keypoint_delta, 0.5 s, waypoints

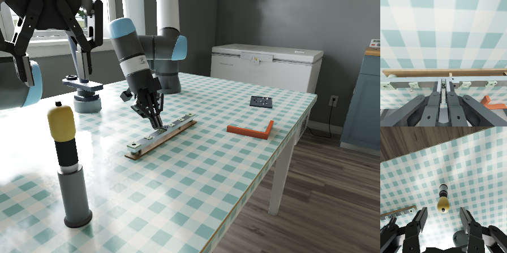R -176 66 345, 0 100 1, -75 0 -67, 63. L -94 286 712, 36 91 -20, 52 -2 85, 6. Camera 342, 1 39 92, 100 -3 0

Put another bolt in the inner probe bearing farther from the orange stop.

R500500500500500500500500500 L500500500508500513492500487
